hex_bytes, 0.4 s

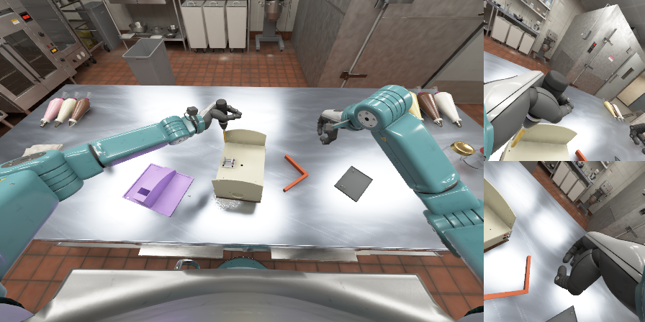R 265 396 378, 0 100 0, 1 0 100, 2, tips 18 34 106, 18 60 108, 6 44 74. L -12 368 465, 97 24 5, 5 1 -100, 0, tips 14 -42 121, 21 -44 123, 6 -46 123. Base. Head 1 54. Camera 604, 0 81 58, 100 0 0

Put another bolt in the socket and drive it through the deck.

800800800800800800F9C80080080080080080080080080079C81B80A8087F581BFED800800800800800800800800800800800800800800
